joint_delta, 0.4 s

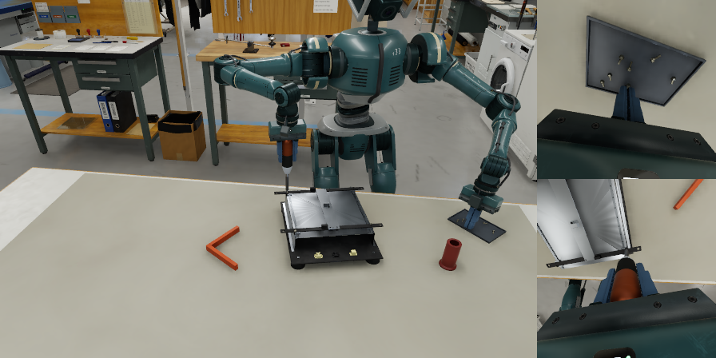R joints 102 80 -102 118 -88 89 38, 369 -358 225, -1 1 -100, 0 -100 -1, 34. L joints 59 41 -79 77 74 -64 -23, 527 221 17, 11 -18 -98, 85 52 0, 2. Torso joints 414. Base. Camera 1438 -528 822, -84 9 -53, 11 99 -2

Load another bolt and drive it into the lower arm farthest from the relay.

R498501500503498498501466 L500500500500500501500498 B500500500
